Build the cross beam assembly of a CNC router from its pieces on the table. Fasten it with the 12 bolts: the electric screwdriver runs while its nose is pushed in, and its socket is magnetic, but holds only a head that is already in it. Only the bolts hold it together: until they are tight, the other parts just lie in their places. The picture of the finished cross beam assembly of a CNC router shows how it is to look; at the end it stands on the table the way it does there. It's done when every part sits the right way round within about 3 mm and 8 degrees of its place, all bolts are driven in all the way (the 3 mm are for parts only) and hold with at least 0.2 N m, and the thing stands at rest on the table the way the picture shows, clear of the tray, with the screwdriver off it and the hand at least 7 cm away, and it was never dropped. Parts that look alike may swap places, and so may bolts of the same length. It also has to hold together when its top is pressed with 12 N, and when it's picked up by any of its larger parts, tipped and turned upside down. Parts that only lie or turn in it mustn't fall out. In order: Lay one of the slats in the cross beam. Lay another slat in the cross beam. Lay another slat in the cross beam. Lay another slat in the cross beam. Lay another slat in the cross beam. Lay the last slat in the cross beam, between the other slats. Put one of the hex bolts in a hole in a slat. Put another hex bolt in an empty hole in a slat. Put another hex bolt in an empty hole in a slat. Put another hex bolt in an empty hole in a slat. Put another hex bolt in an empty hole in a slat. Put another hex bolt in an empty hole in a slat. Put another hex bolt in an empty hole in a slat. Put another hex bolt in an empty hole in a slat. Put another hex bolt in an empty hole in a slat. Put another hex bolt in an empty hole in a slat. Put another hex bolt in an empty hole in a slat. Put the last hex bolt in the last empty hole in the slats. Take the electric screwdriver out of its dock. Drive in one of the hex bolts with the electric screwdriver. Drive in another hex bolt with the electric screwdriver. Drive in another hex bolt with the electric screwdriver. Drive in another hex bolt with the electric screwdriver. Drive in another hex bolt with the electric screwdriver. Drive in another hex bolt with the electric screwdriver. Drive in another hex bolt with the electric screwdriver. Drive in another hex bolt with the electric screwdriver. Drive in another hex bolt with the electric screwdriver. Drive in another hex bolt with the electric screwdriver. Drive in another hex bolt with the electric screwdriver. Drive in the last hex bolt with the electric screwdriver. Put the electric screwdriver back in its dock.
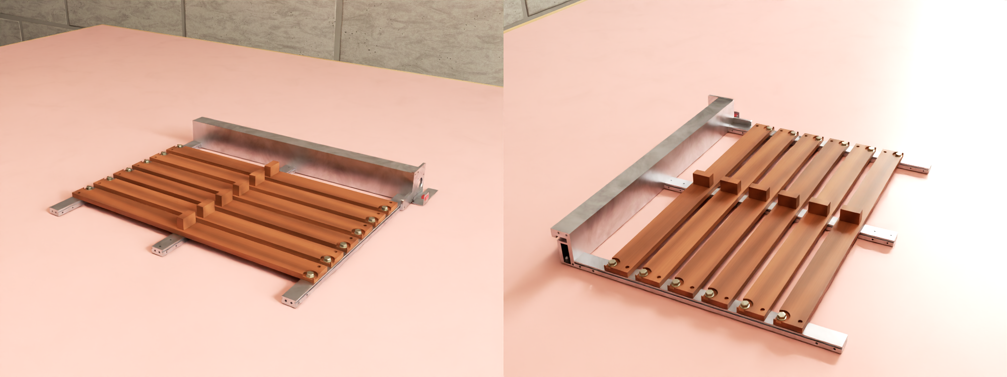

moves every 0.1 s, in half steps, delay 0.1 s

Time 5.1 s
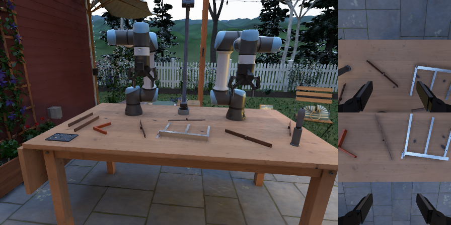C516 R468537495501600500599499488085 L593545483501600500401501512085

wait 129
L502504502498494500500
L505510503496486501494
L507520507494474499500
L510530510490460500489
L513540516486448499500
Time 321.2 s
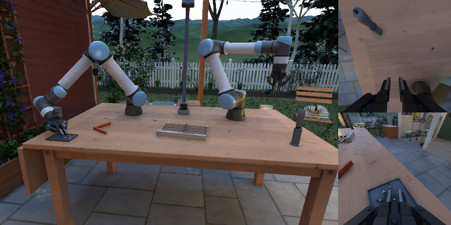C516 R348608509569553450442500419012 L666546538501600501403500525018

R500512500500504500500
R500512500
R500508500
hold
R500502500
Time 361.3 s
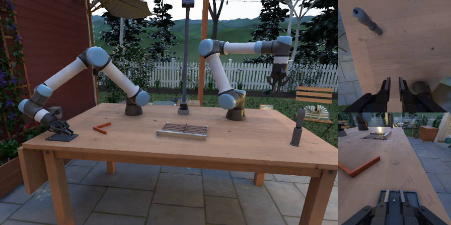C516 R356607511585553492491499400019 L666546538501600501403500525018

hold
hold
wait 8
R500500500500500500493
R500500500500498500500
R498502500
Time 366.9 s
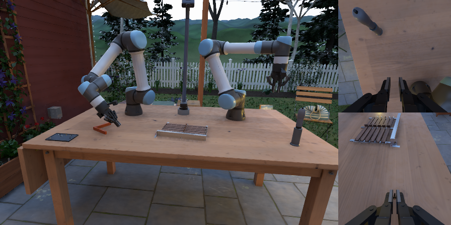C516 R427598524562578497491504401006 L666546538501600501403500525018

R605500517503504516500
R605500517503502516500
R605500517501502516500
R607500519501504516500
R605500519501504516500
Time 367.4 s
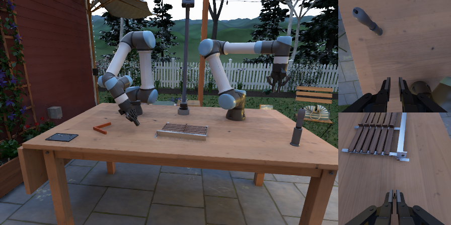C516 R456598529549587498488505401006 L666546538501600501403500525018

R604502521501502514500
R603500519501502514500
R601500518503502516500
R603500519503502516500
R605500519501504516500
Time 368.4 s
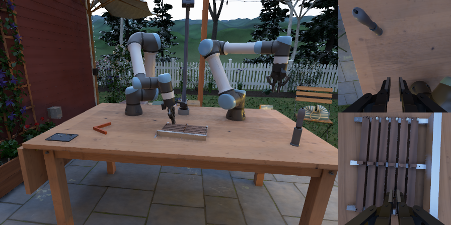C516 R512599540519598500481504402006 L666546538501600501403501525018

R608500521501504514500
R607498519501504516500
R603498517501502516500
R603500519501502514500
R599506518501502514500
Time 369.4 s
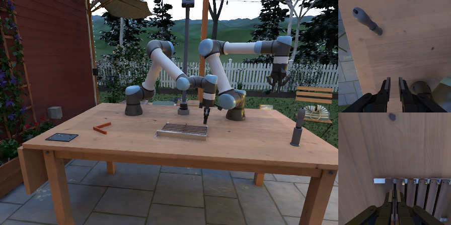C516 R565604550491600502476500403006 L666546538501600501403500525018

R508514500
R502506500
hold
hold
hold
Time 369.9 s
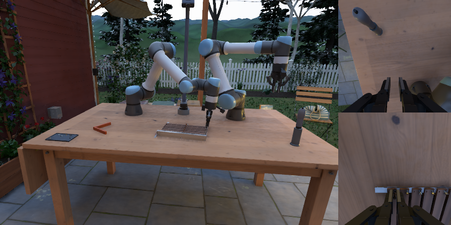C516 R567606550492600502476500403006 L666546538501600501403500525018

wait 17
R502502500
hold
R504504497
hold
R502504500
hold
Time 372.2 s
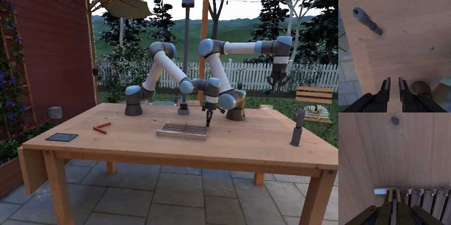C516 R567607549492600502476500403006 L666546538501600501403500525018

R502504500
R502504498
R502506498
hold
R502504500
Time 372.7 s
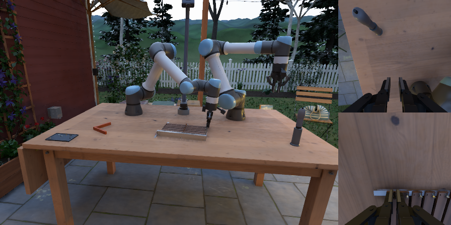C516 R568608549492600503476500403006 L666546538501600501403500525018

hold
hold
hold
hold
hold
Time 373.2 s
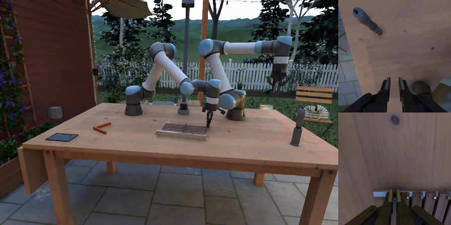C516 R568609549492600502476500403006 L666546538501600501403500525018

R500498500500500500514
R500498498500500500505
hold
hold
hold
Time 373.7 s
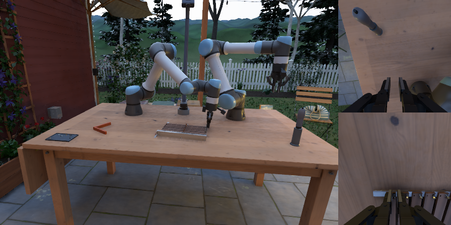C516 R568608549492600502476500403011 L666546538501600501403500525018

hold
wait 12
R498496500
R494488501
R486480499
R468472494504496497500
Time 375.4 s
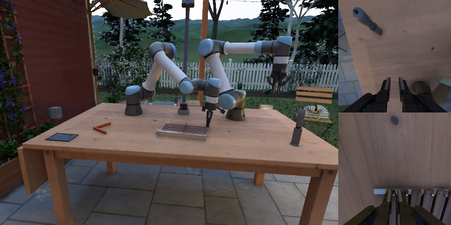C516 R566606549492600502476500403011 L666546538501600501403500525018

R445468490505494495500
R424470488507490495500
R408480487511488494504
R397490483513486492500
R397496483512484490500
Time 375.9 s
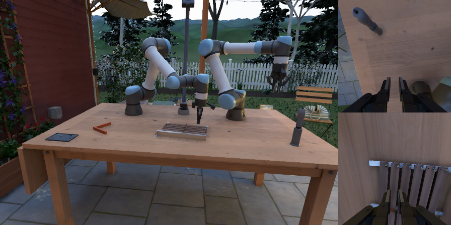C516 R545600546498600509486509401015 L666546538500600501403500525018

R399500484512482490500
R399502484512482490500
R397500483512484490500
R395498481512484488503
R395498481512482488500
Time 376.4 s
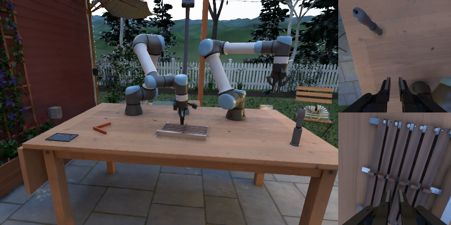C516 R518600541508598520503519402018 L666546538500600501403500525018

R395500483512482488497
R395502485512484488500
R393502485510484488500
R395502485510484488500
R397498483510484486500
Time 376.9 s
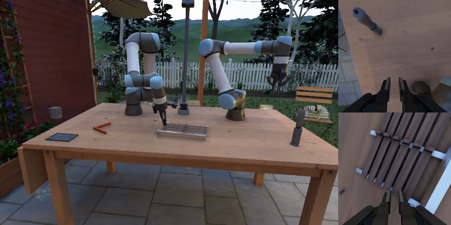C516 R489600537517594530521526406014 L666546538500600501403500525018

R393498481510484486500
R393498481510484486504
R393500481510484486500
R391500482510484486500
R393498481510484486500
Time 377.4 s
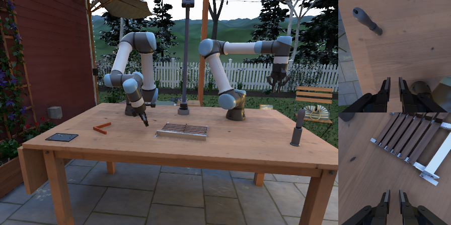C516 R460599532526588540539528412019 L666546538500600501403500525018

R393500481509484484500
R393500481507484484500
R395500483507484484503
R397500483507486484503
R397502481509486484497
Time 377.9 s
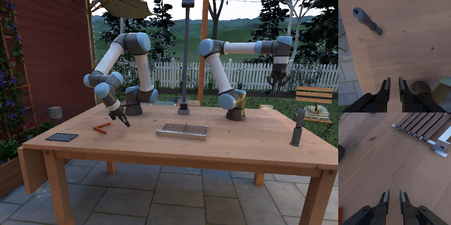C516 R432599528533581549555526420022 L666546538500600501403500525018

R396498479509486482500
R396498479507486482500
R397500481507486482500
R397504483507486480500
R395504485507486480500
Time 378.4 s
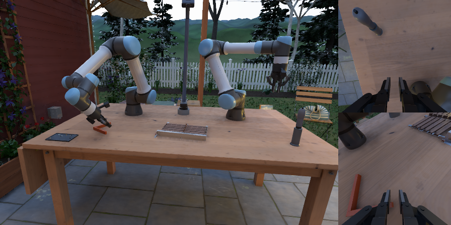C516 R403599522540571558568518429018 L666546538501600501403500525018

R397500485507488480504
R397498483507488480500
R395500481507488480496
R393504483507488480500
R398510487507490480500
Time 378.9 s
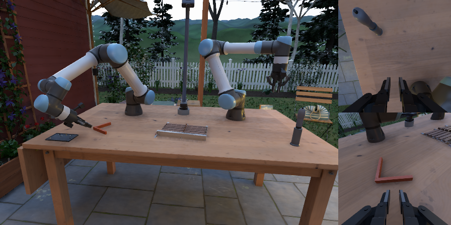C516 R375598518546561565578507438019 L666546538500600501403500525018

R406518485505492483500
R416528485504492487500
R437532487504494491500
R455532490503496493500
R474526493
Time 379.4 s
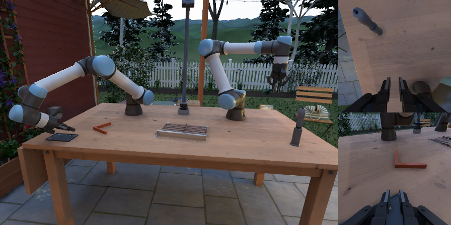C516 R355605515549554569582499442019 L666546538501600501403500525018

R489518496
hold
hold
hold
hold
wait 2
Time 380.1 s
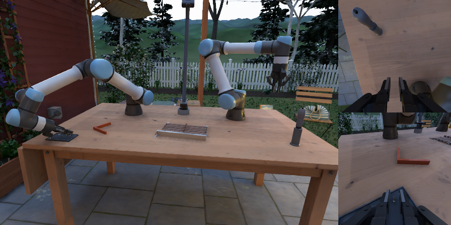C516 R353607515549553569582499443019 L666546538501600501403500525018

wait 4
R500500500500500500492
hold
R498502498
R497506496
R497508496
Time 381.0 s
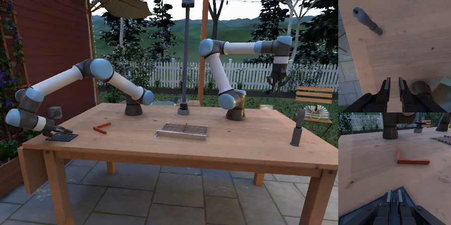C516 R353607514549553569582499443011 L666546538501600501403500525018

R498508498
R498510500
R498510500
R500508498
R500506498
